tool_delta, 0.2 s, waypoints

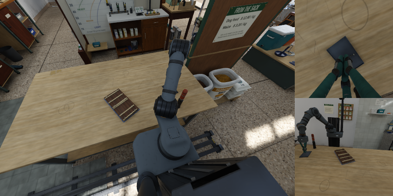R 216 728 642, 5 100 5, 80 -7 60, 4. Base. Camera 778, 0 83 56, 100 0 0

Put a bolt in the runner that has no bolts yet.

R512459483504505470496
